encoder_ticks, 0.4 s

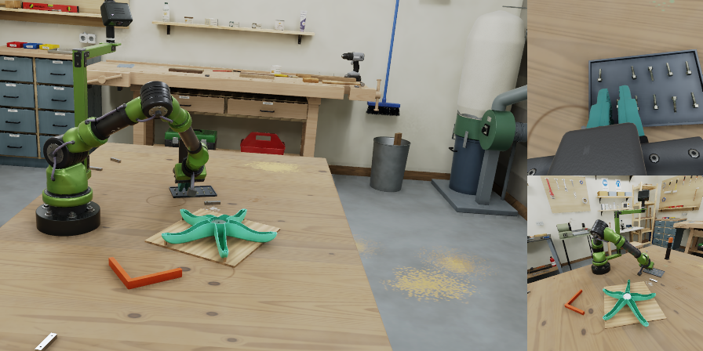R joints 20 55 57 116 -4 31 -103, 275 304 31, -28 65 -71, 92 40 0, 12. Camera 527 -1404 626, 1 95 -30, 100 2 7
2271,2674,2693,3372,2002,2403,879,12

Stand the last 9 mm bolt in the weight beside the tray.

2265,2692,2681,3368,1997,2390,875,12
